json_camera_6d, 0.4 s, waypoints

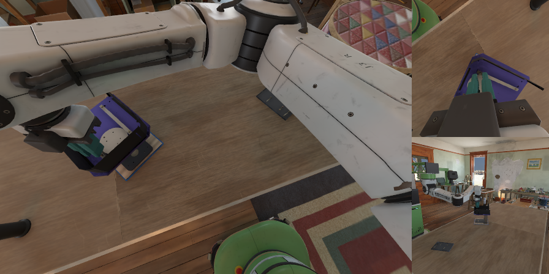R -253 27 331, -9 52 85, -100 -8 -6, 11. Base. Head -20 68. Camera 502, 0 -37 -93
{"arm": {"position": [-0.253, 0.027, 0.331], "rotation": [-0.039, 0.853, -0.520, -0.995, -0.080, -0.058], "gripper": 0.011}, "base": [0.000, 0.000, 0.000], "head": [-0.350, 1.195]}

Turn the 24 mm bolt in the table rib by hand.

{"arm": {"position": [-0.256, 0.033, 0.335], "rotation": [0.310, 0.882, -0.356, -0.951, 0.286, -0.119], "gripper": 0.011}, "base": [0.000, 0.000, 0.000], "head": [-0.352, 1.194]}
